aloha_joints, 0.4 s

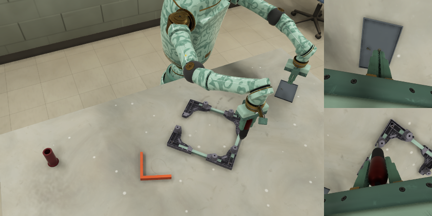R joints 92 45 -53 54 121 -141 -92, 612 -456 200, -1 0 -100, -50 -86 0, 32. L joints 89 8 -78 52 108 -109 -4, 634 79 65, -1 0 -100, 99 13 -1, 2. Torso joints 234. Base. Camera 774 -1204 1086, -41 51 -75, 78 63 0
[1.556, 0.134, -1.363, 0.906, 1.893, -1.903, -0.077, 0.01, 1.614, 0.781, -0.926, 0.946, 2.108, -2.462, -1.606, 0.29, 0.234, 0.000, 0.000, 0.000]

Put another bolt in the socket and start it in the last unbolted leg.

[1.556, 0.135, -1.363, 0.908, 1.893, -1.903, -0.076, 0.00, 1.592, 0.784, -0.919, 0.960, 2.090, -2.439, -1.616, 0.00, 0.234, 0.000, 0.000, 0.000]
